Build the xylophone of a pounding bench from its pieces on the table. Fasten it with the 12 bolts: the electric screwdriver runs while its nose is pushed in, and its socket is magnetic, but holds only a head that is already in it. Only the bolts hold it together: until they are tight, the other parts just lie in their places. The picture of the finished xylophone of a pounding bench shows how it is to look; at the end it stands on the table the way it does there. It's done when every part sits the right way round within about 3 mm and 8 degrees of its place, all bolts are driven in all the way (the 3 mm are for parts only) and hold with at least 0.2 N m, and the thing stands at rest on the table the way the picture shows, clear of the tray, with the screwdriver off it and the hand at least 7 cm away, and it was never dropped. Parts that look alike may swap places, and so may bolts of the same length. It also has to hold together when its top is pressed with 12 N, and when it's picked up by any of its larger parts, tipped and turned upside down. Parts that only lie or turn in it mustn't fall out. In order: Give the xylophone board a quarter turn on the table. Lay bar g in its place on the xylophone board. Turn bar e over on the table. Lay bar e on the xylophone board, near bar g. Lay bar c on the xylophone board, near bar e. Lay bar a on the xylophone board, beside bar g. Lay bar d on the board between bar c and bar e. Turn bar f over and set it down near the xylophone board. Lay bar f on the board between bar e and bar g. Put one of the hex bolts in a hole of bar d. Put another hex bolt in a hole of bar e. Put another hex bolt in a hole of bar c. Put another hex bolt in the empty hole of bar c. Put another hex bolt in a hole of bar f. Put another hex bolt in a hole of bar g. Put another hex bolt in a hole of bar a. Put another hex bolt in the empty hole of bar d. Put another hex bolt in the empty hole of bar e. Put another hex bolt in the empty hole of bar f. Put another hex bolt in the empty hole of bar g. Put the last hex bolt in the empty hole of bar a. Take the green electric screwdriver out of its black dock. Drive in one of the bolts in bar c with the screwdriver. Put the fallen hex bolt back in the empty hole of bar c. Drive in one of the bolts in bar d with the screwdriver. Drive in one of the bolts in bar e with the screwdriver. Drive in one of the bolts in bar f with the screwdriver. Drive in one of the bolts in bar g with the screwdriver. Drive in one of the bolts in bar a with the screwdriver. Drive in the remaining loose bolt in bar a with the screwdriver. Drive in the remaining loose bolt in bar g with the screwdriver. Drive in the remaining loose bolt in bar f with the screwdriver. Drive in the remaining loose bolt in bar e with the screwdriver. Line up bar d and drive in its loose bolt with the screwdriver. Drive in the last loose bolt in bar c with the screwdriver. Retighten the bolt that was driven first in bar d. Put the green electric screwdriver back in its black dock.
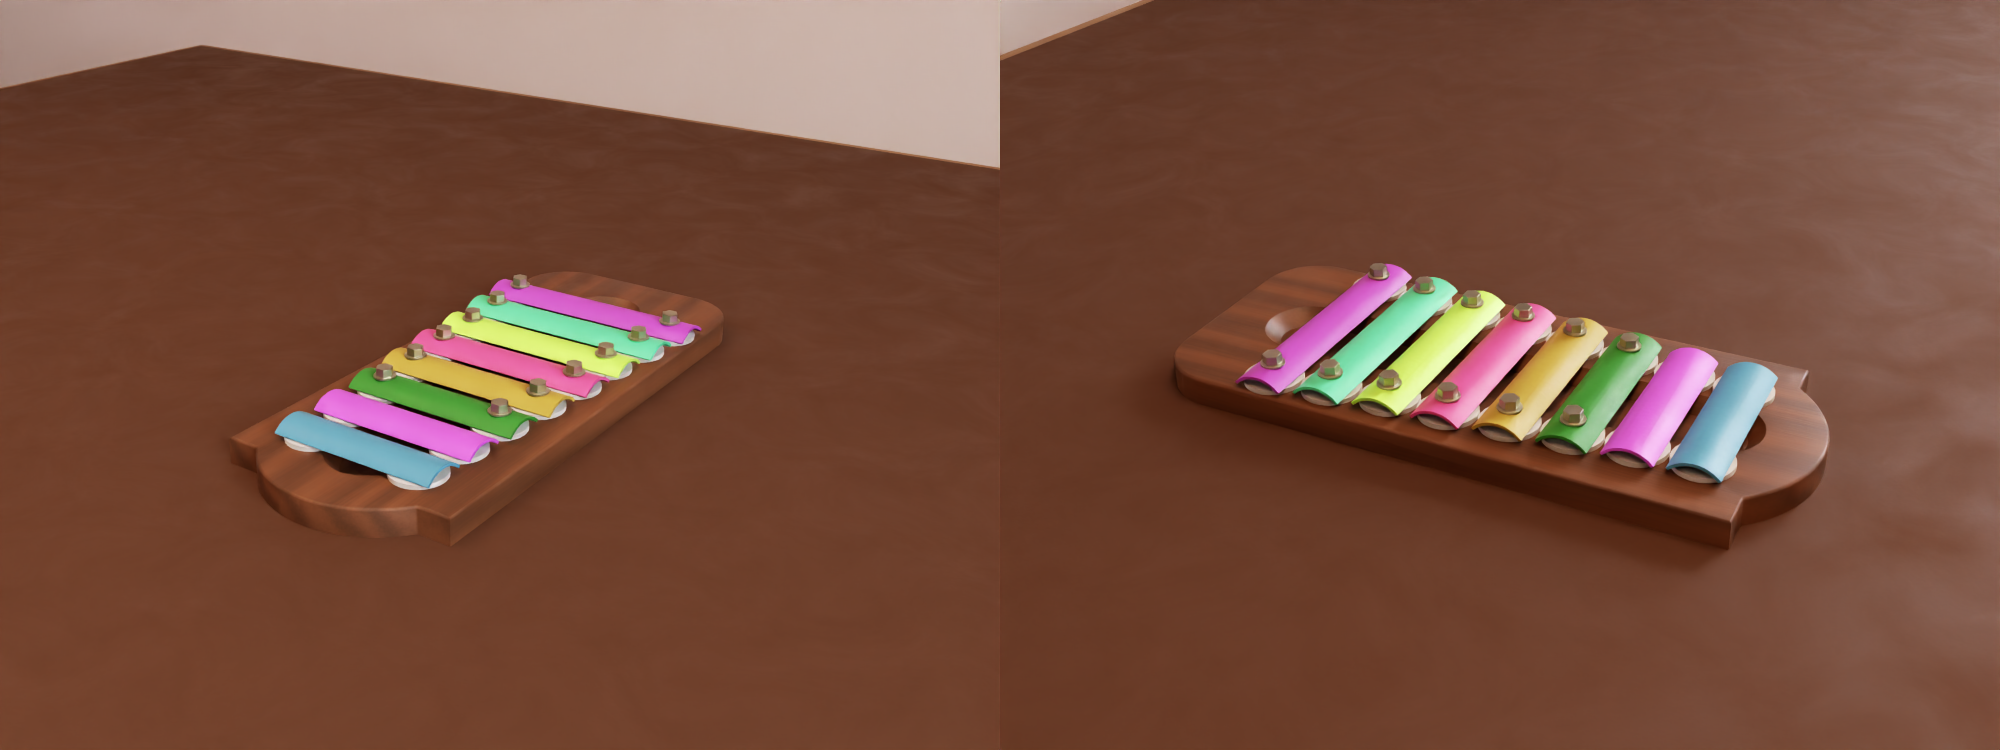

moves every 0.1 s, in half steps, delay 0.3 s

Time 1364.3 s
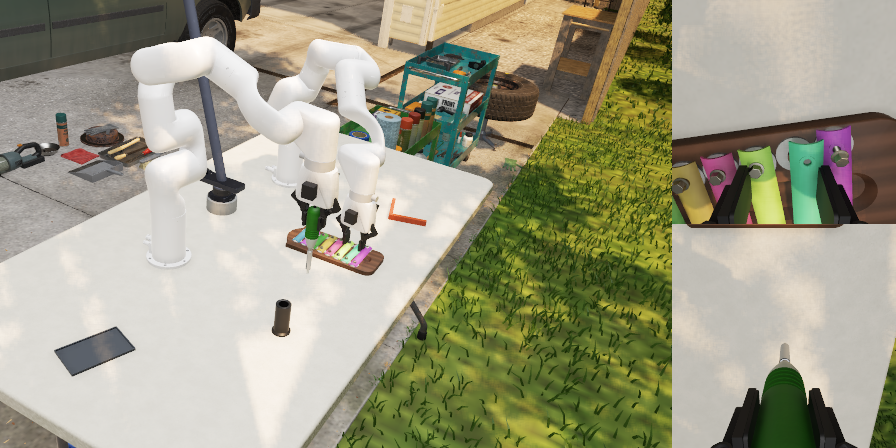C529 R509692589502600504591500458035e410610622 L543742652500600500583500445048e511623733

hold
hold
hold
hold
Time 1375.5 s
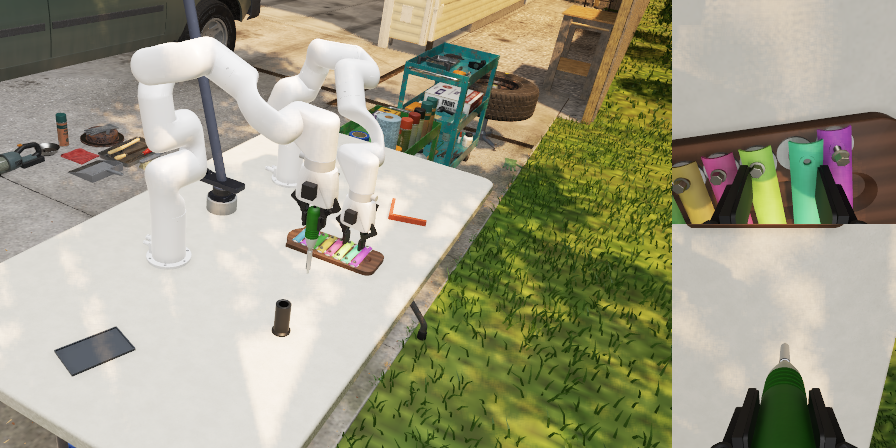C529 R509692589502600504591500458035e410610622 L543742652501600500584500445047e511622734

hold
hold
hold
hold
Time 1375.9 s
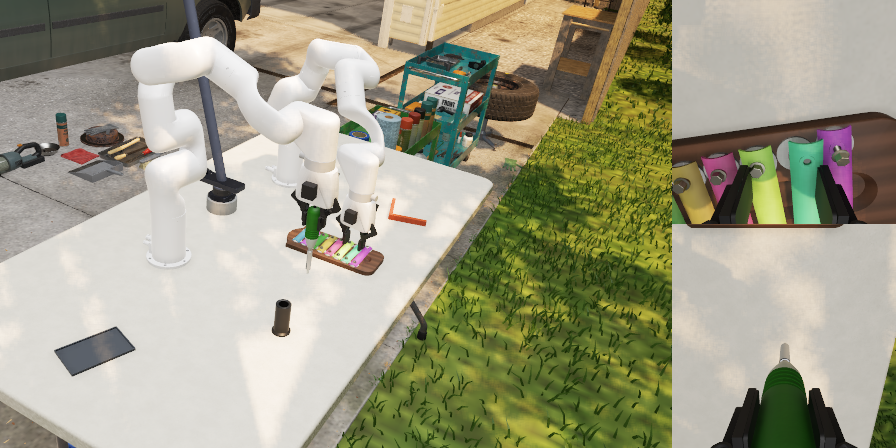C529 R509692589502600504591500458035e410610622 L543742652501600500583500445047e511622734

hold
hold
hold
hold
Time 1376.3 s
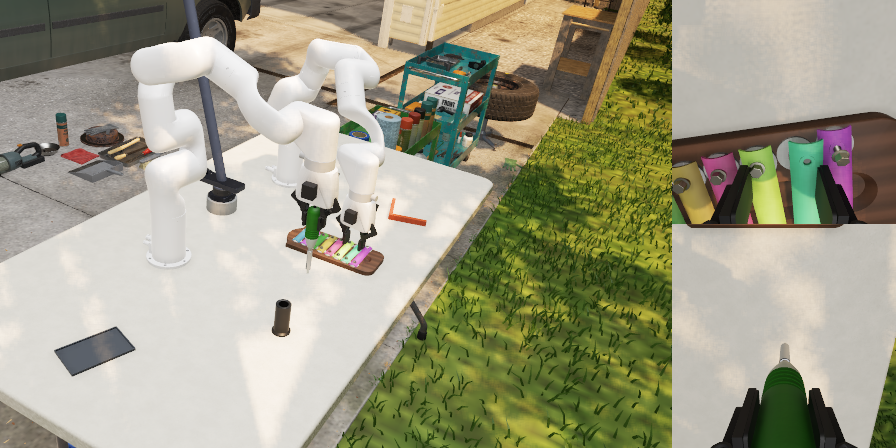C529 R509692589502600504591500458035e410610622 L543742652501600500583500445047e511622734

hold
hold
hold
hold
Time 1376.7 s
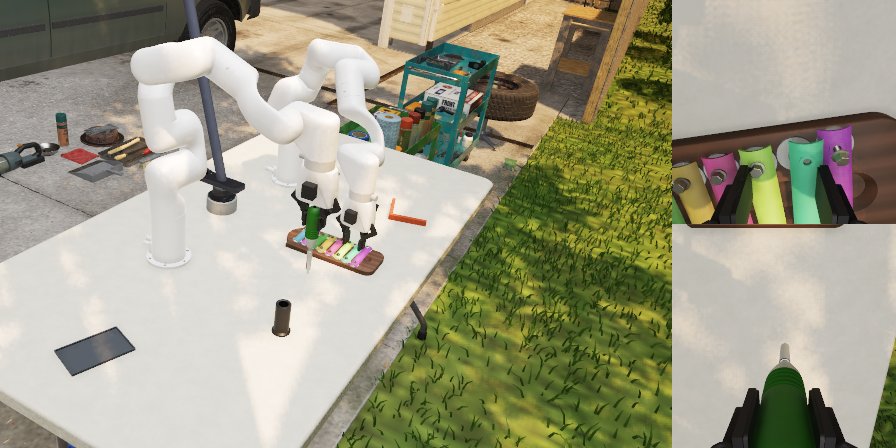C529 R509692589502600504591500458035e410610622 L543742652501600500583500445047e511622734

hold
hold
hold
hold
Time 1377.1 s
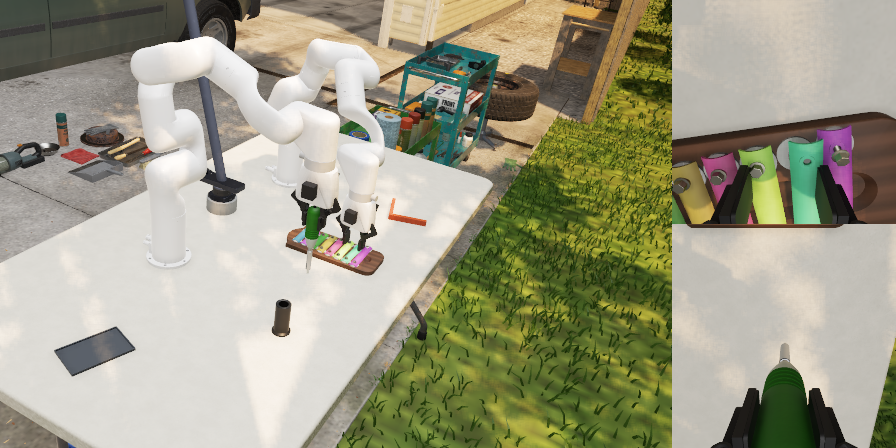C529 R509692589502600504591500458035e410610622 L543742652501600500583500445047e511622734

hold
hold
hold
hold
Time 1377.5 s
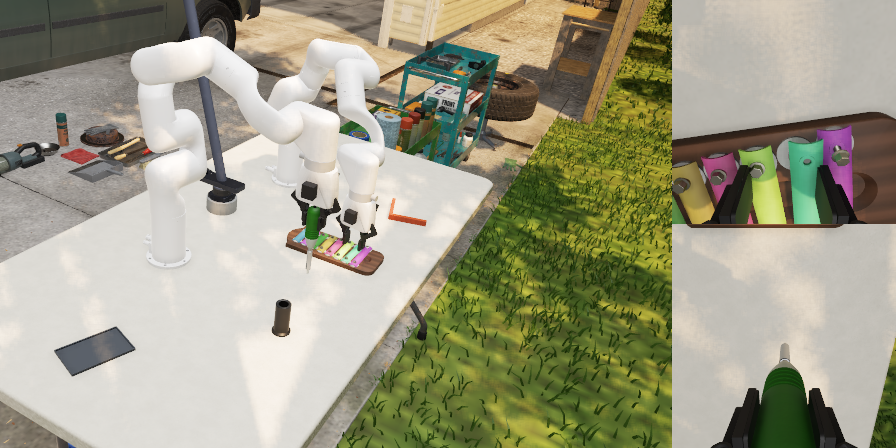C529 R509692589502600504591500458035e410610622 L543742652501600500583500445047e511623734

hold
hold
hold
hold
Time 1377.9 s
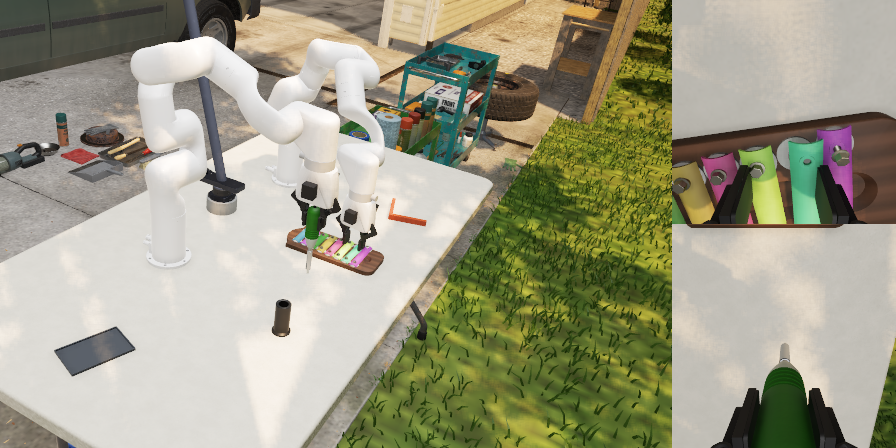C529 R509692589502600504591500458035e410610622 L543742652500600500583500445047e511623734

hold
hold
hold
hold
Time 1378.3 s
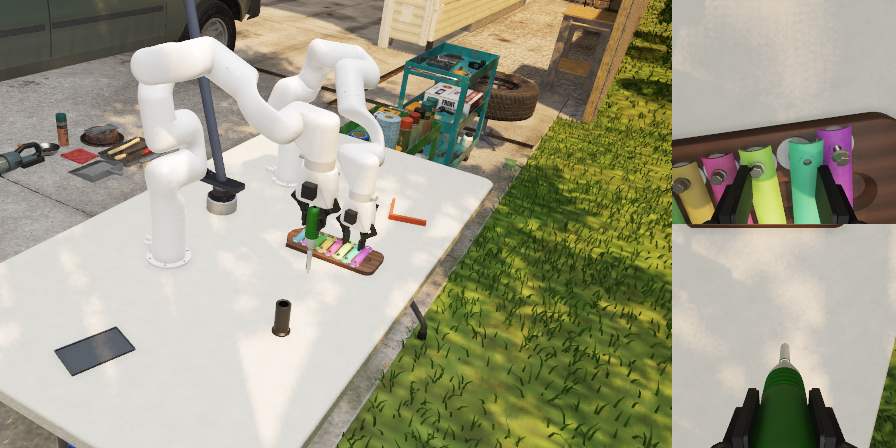C529 R509692589502600504591500458035e410610622 L543742652500600500583500445047e511623734

hold
hold
hold
hold
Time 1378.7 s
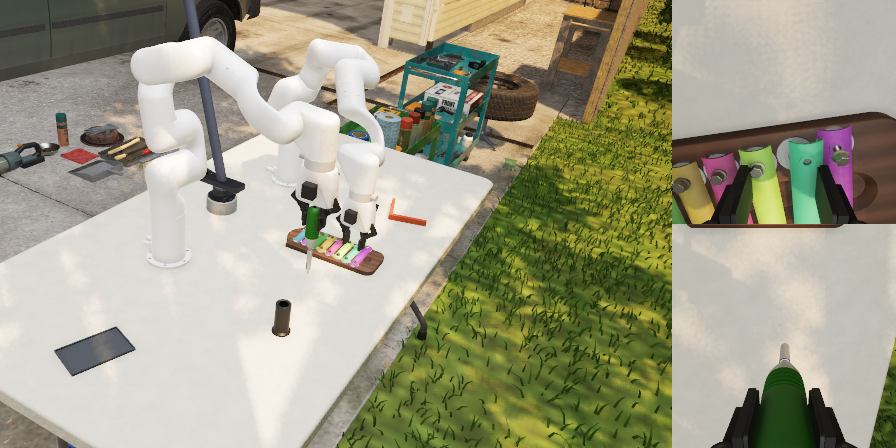C529 R509692589502600504591500458035e410610622 L543742652500600500583500445047e511623734

hold
hold
hold
hold
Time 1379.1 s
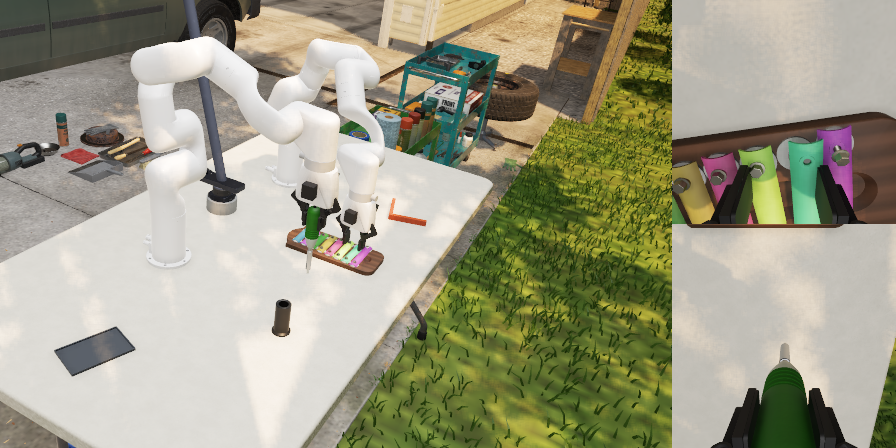C529 R509692589502600504591500458035e410610622 L543742652500600500583500445047e511623734

L501510502500500500490
hold
hold
hold
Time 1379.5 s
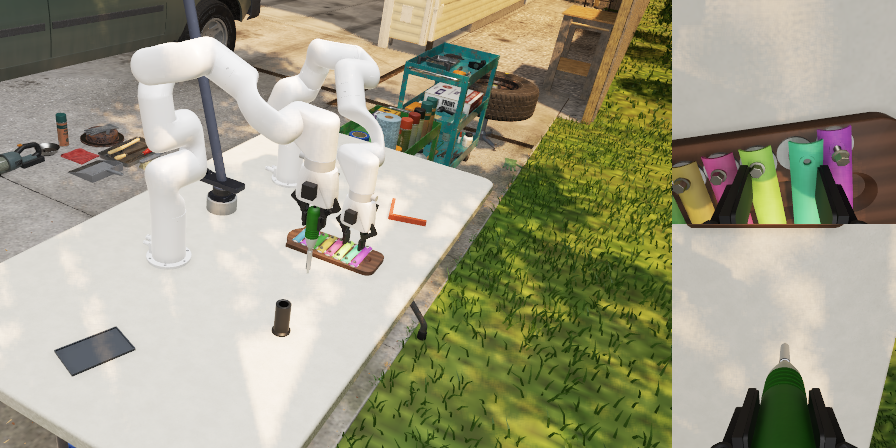C529 R509692589502600504591500458035e410610622 L543742652501600500583500445047e511623734

L503512501498502501497
hold
hold
L503510501499500498497
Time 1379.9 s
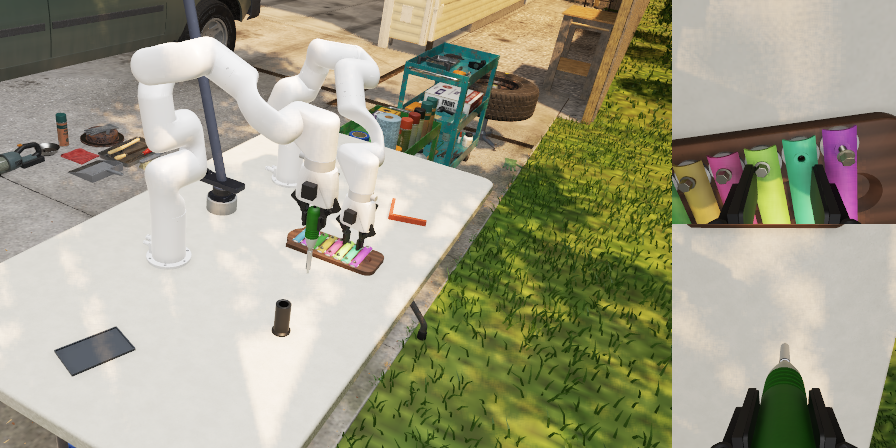C529 R509692589502600504591500458035e410610622 L542742653500600501583501445040e511622734

L503512501499498498496
hold
L503512501497500499496
hold
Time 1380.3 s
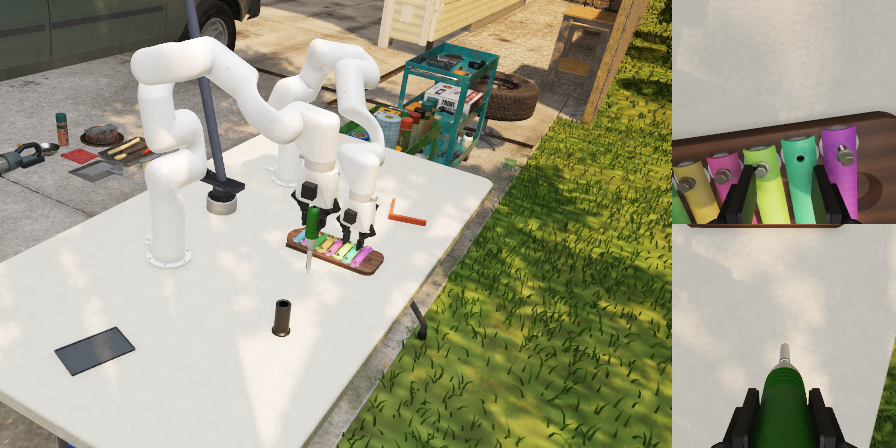C529 R509692589502600504591500458035e410610622 L542742653499600501583501444040e511623734

L503512501498500497496
hold
L503512501
L503512501497500499500
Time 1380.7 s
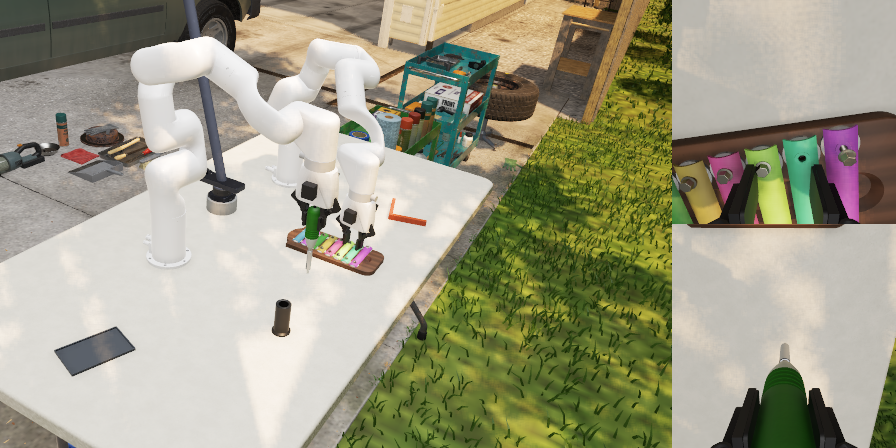C529 R509692589502600504591500458035e410610622 L542742653499600501583501444038e511622734

hold
hold
hold
hold
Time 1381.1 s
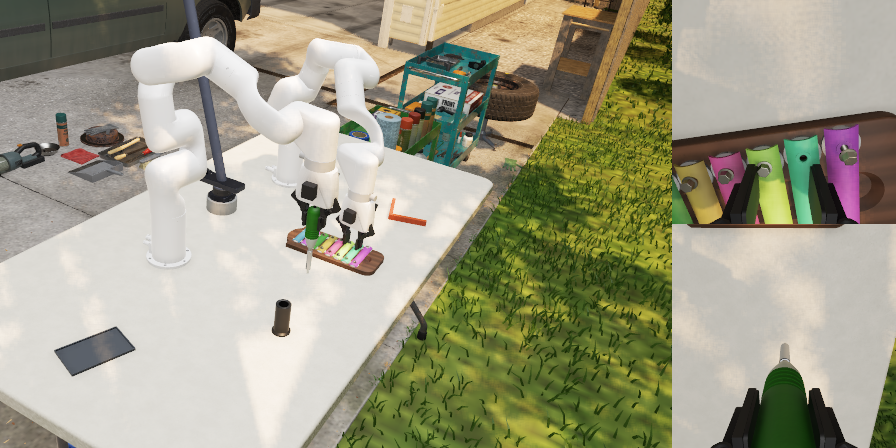C529 R509692589502600504591500458035e410610622 L542742653500600501583501444037e511622734

hold
hold
hold
hold
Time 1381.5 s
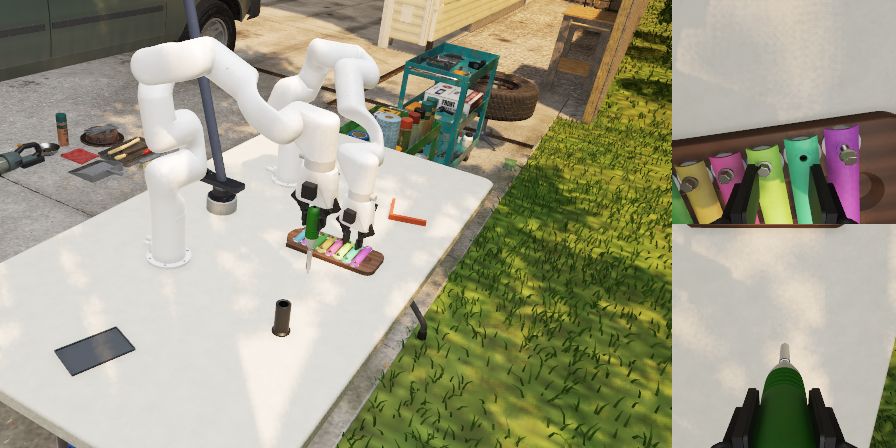C529 R509692589502600504591500458035e410610622 L542742653500600501583501444037e511622734

hold
hold
hold
hold
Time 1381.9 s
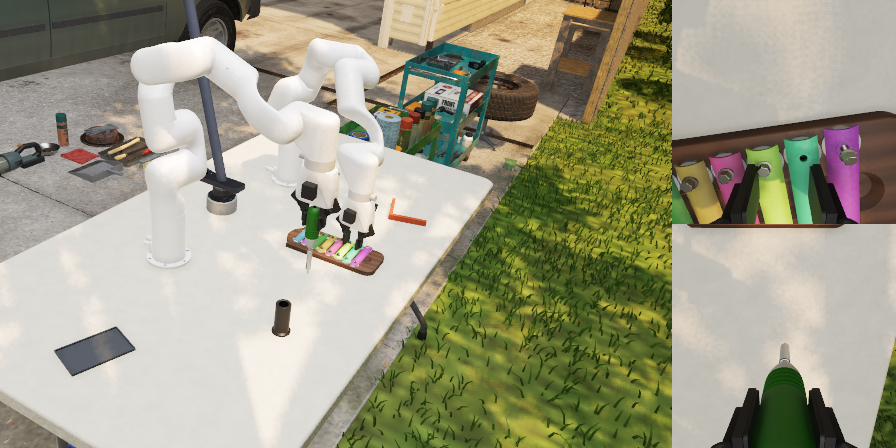C529 R509692589502600504591500458035e410610622 L542742653500600501583501444037e511622734

hold
hold
hold
hold
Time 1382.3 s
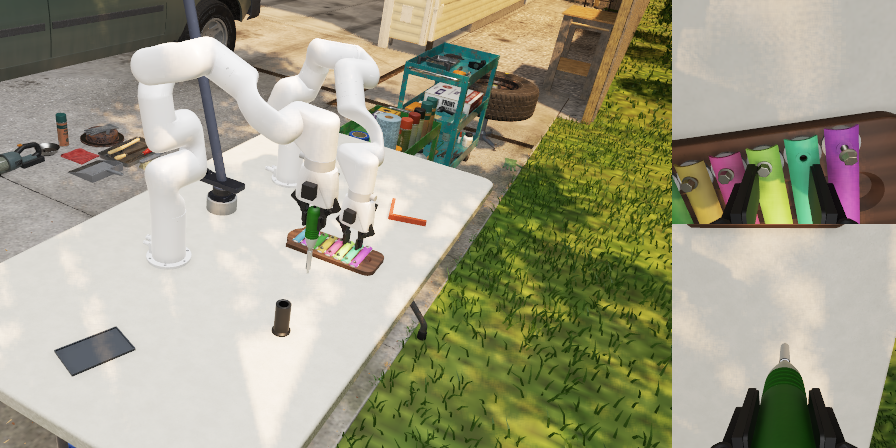C529 R509692589502600504591500458035e410610622 L542742653500600501583501444037e511622734

hold
hold
hold
hold
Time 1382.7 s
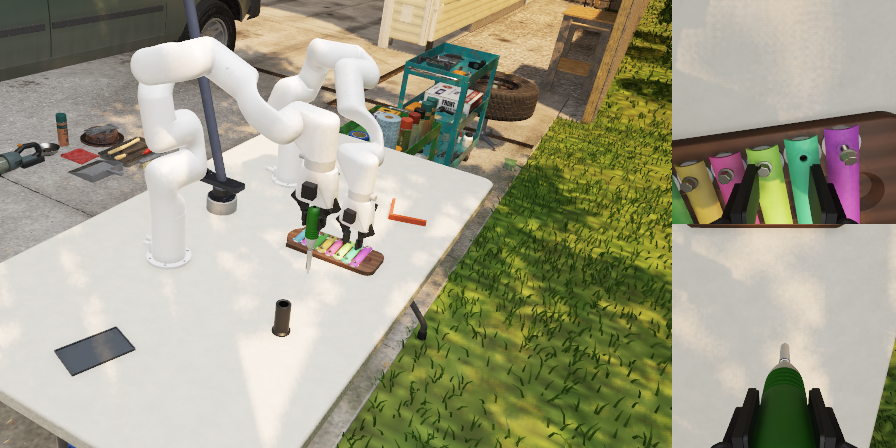C529 R509692589502600504591500458035e410610622 L542742653500600501583501444037e511622734

hold
hold
hold
hold
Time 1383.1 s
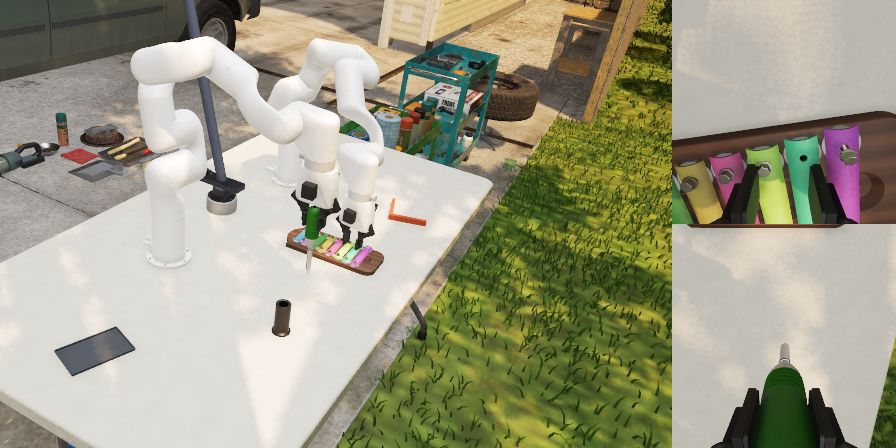C529 R509692589502600504591500458035e410610622 L542742653500600501583501444037e511622734

hold
hold
hold
hold
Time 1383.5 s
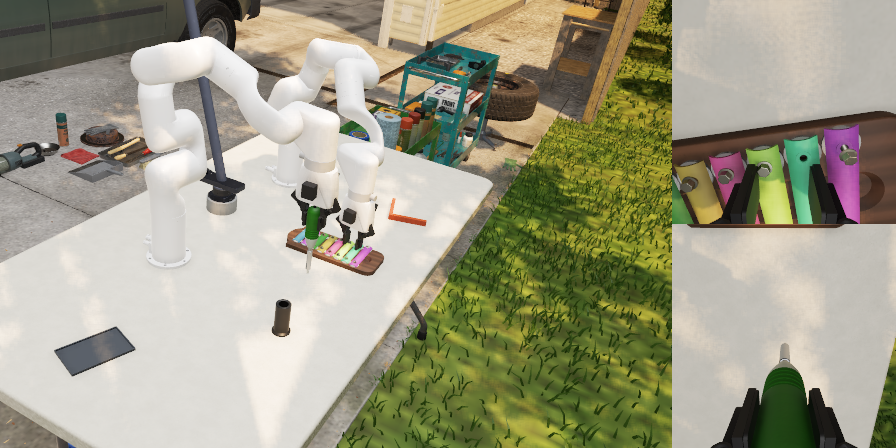C529 R509692589502600504591500458035e410610622 L542742653500600501583501444037e511622734

hold
hold
hold
hold
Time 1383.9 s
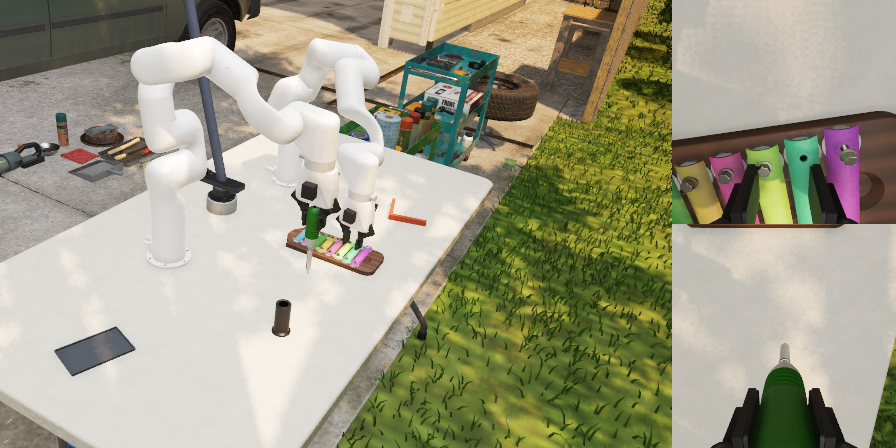C529 R509692589502600504591500458035e410610622 L542742653500600501583501444037e511622734

hold
hold
hold
hold
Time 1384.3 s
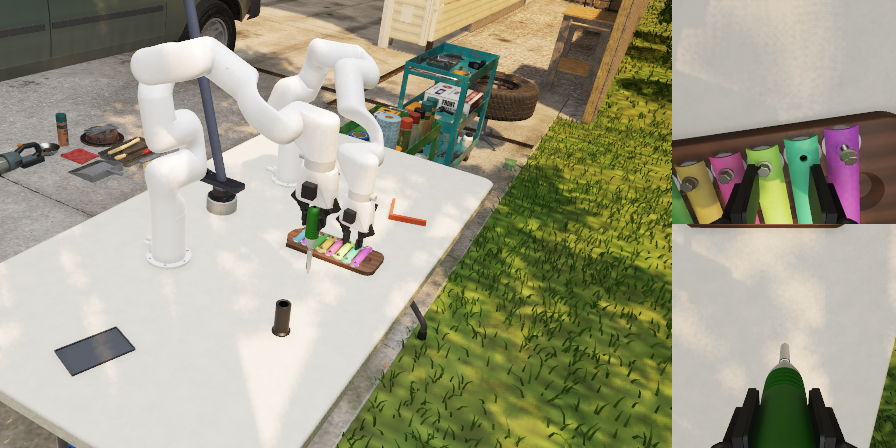C529 R509692589502600504591500458035e410610622 L542742653500600501583501444037e511622734

hold
hold
hold
hold
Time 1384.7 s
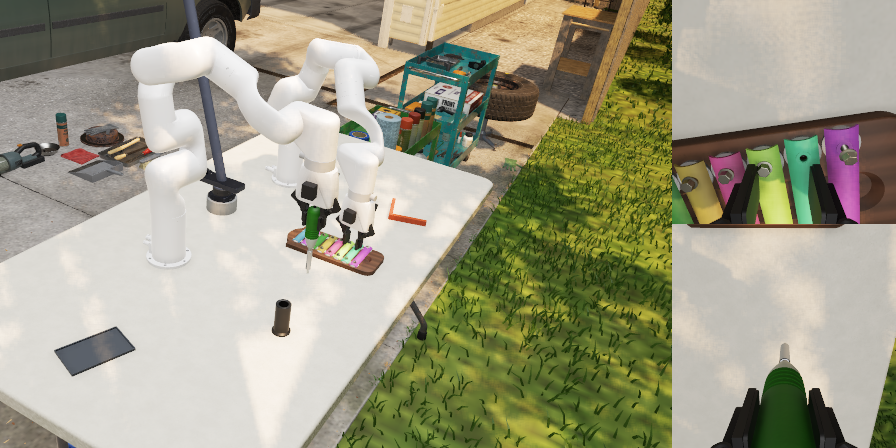C529 R509692589502600504591500458035e410610622 L542742653500600501583501444037e511622734

hold
hold
hold
hold
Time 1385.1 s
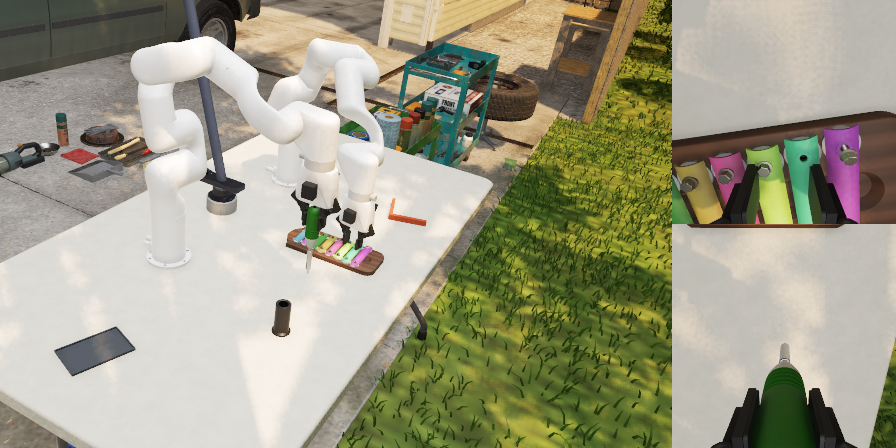C529 R509692589502600504591500458035e410610622 L542742653500600501583501444037e511622734

hold
hold
hold
hold
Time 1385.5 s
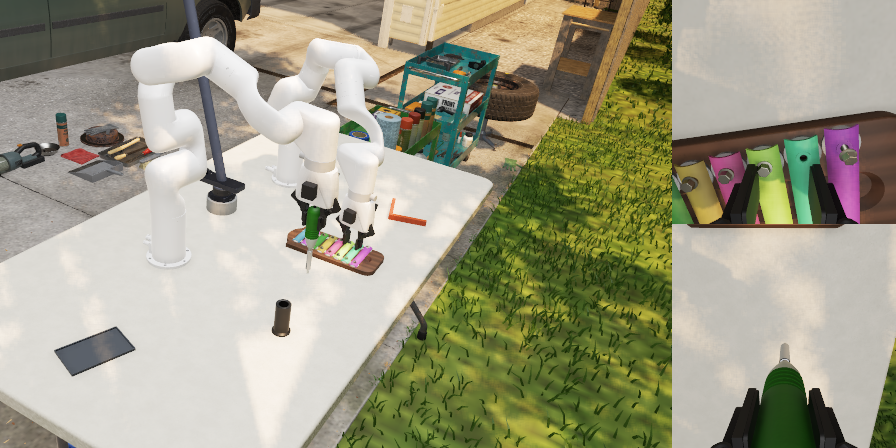C529 R509692589502600504591500458035e410610622 L542742653500600501583501444037e511622734

hold
hold
hold
hold
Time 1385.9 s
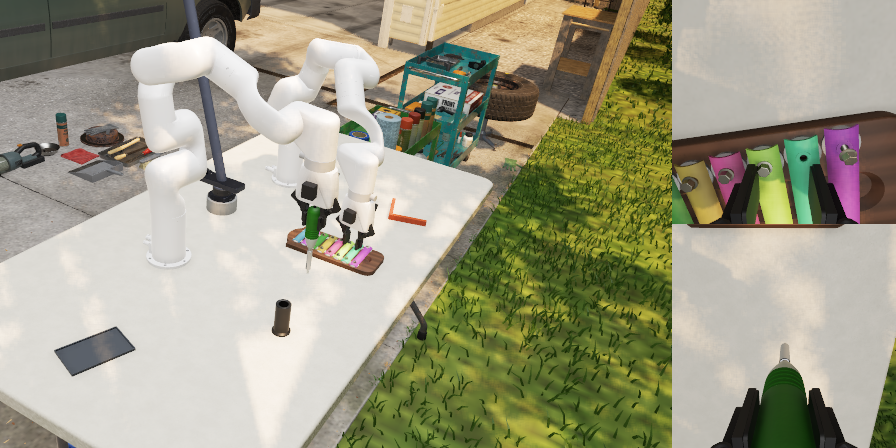C529 R509692589502600504591500458035e410610622 L542742653500600501583501444037e511622734

hold
hold
hold
hold
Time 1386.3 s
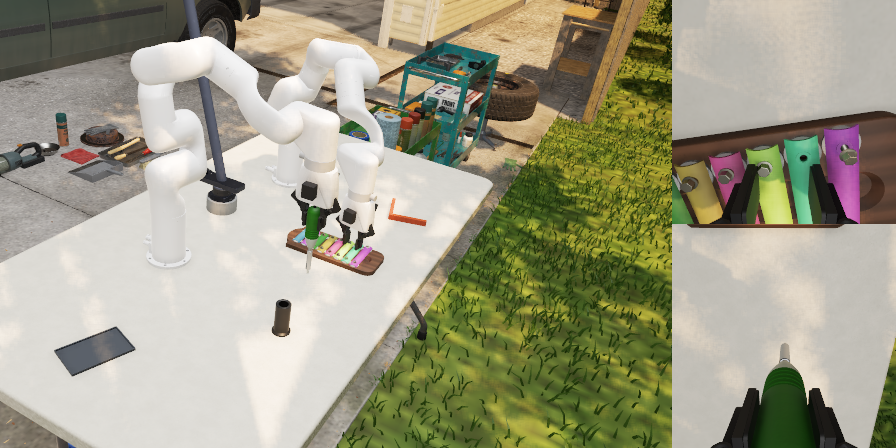C529 R509692589502600504591500458035e410610622 L542742653500600501583501444037e511622734

hold
hold
hold
hold
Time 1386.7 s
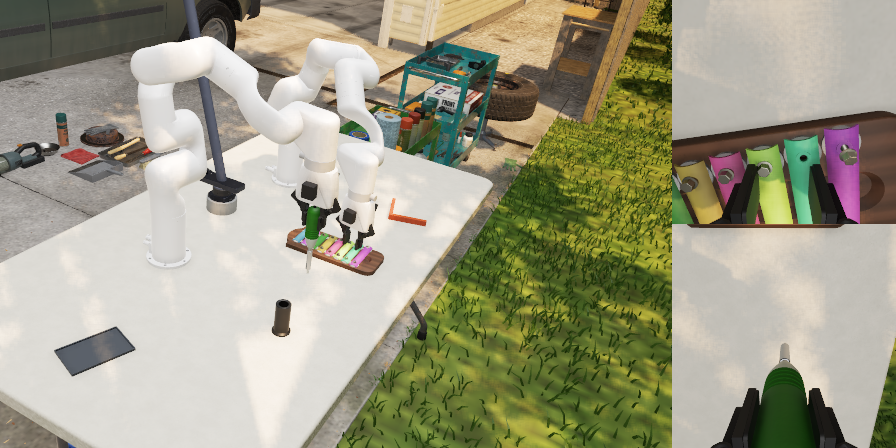C529 R509692589502600504591500458035e410610622 L542742653500600501583501444037e511622734

hold
hold
hold
hold
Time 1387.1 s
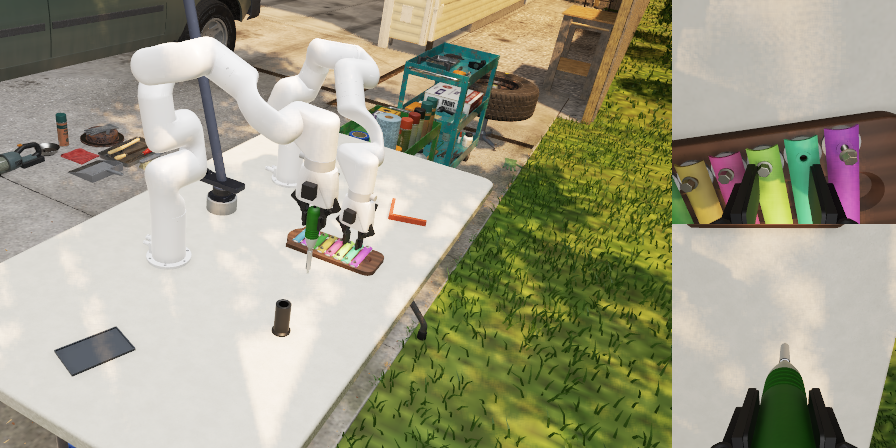C529 R509692589502600504591500458035e410610622 L542742653500600501583501444037e511622734

hold
hold
hold
hold
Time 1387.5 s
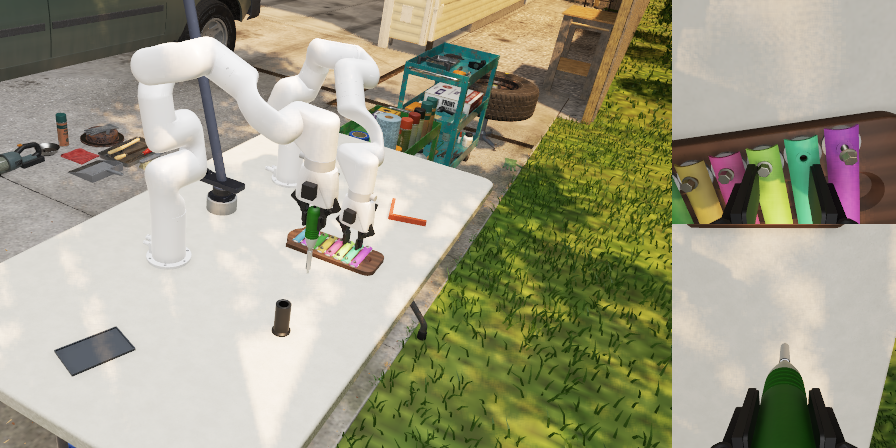C529 R509692589502600504591500458035e410610622 L542742653500600501583501444037e511622734

hold
hold
hold
hold
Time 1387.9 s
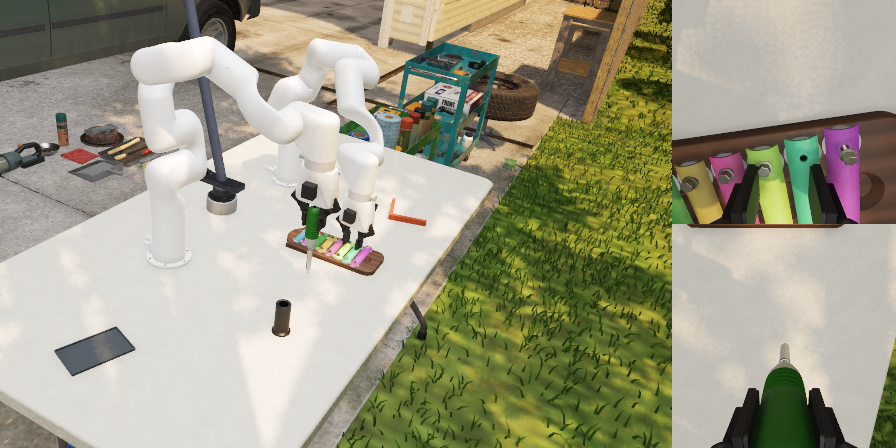C529 R509692589502600504591500458035e410610622 L542742653500600501583501444037e511622734

hold
hold
hold
hold
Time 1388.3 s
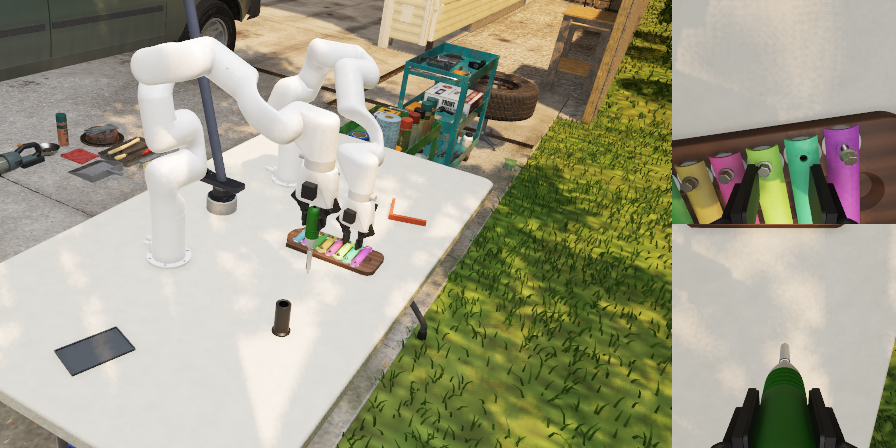C529 R509692589502600504591500458035e410610622 L542742653500600501583501444037e511622734

hold
hold
hold
hold
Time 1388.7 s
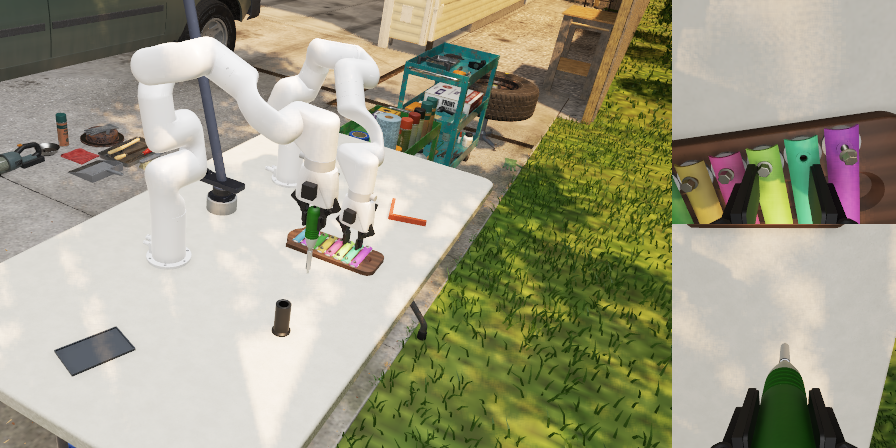C529 R509692589502600504591500458035e410610622 L542742653500600501583501444037e511622734

hold
hold
hold
hold
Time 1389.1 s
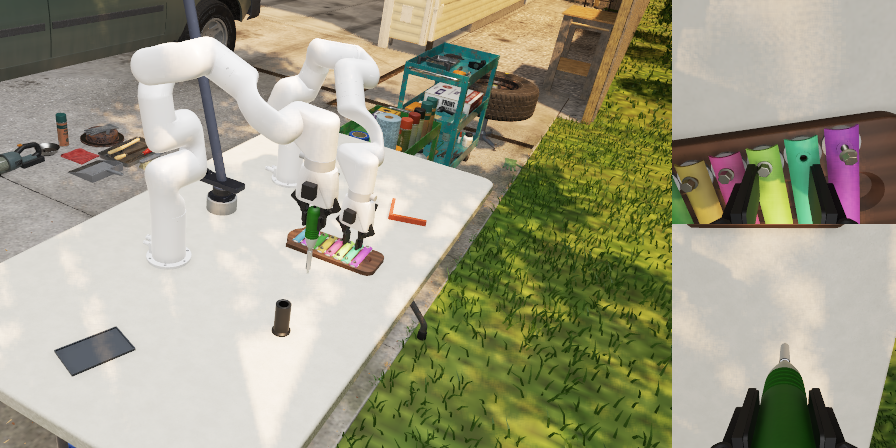C529 R509692589502600504591500458035e410610622 L542742653500600501583501444037e511622734

hold
hold
hold
hold
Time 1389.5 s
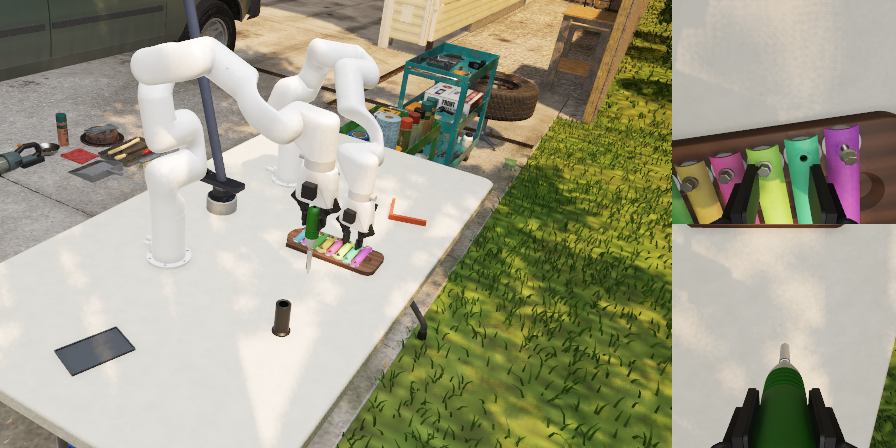C529 R509692589502600504591500458035e410610622 L542742653500600501583501444037e511622734

hold
hold
hold
hold
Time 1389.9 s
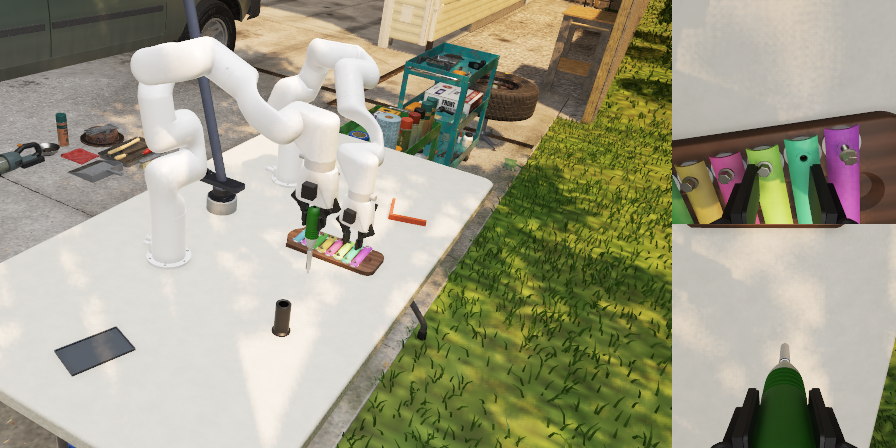C529 R509692589502600504591500458035e410610622 L542742653500600501583501444037e511622734

hold
hold
hold
hold
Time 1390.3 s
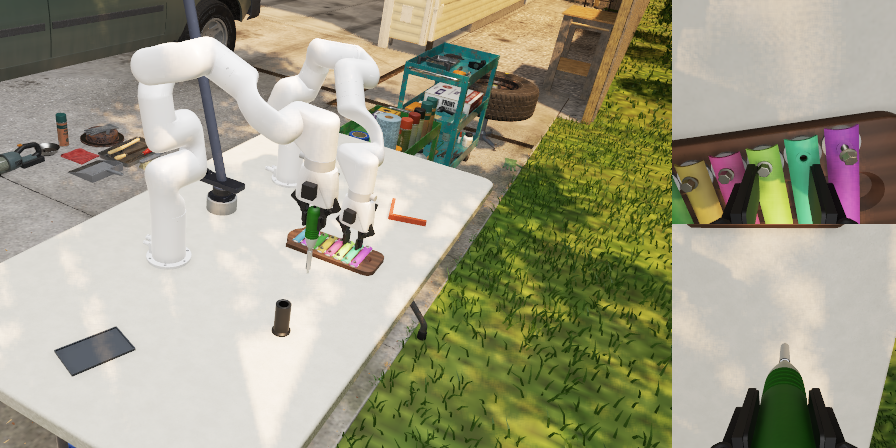C529 R509692589502600504591500458035e410610622 L542742653500600501583501444037e511622734

hold
hold
hold
hold
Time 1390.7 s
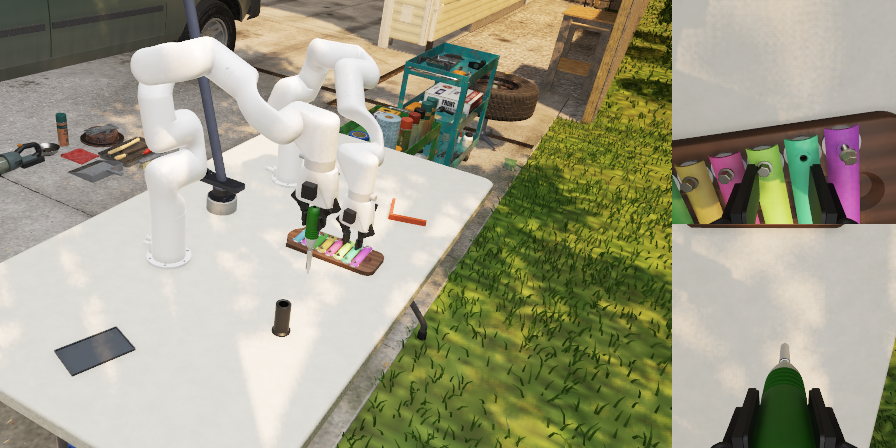C529 R509692589502600504591500458035e410610622 L542742653500600501583501444037e511622734

hold
hold
hold
hold
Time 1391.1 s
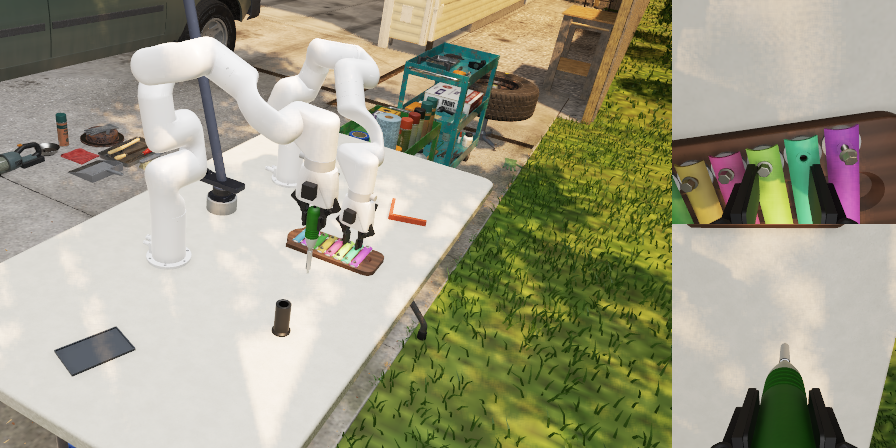C529 R509692589502600504591500458035e410610622 L542742653500600501583501444037e511622734

hold
hold
hold
hold
